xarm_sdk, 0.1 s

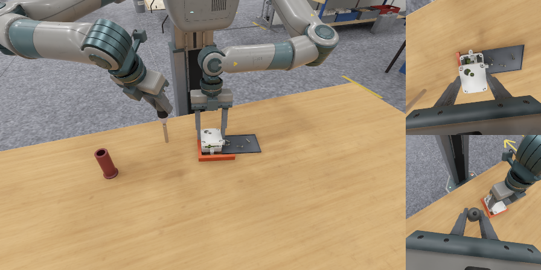R 465 -263 215, -35 35 -87, 71 71 0, 32. L 489 -112 76, 13 -2 -99, 24 97 1, 74. Base. Camera 994 -313 589, -69 23 -69, 32 95 0
right.set_servo_cartesian([464.5, -262.5, 215.3, 179.8, -30.0, 135.1])
right.set_gripper_position(215)
left.set_servo_cartesian([489.3, -112.4, 76.5, 179.5, 7.4, 165.8])
left.set_gripper_position(488)
base.move(0.0, 0.0, 0.0)

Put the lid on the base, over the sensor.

right.set_servo_cartesian([464.6, -262.4, 216.1, 179.9, -29.9, 135.1])
right.set_gripper_position(150)
left.set_servo_cartesian([481.2, -109.9, 75.0, 179.6, 7.8, 165.8])
left.set_gripper_position(423)
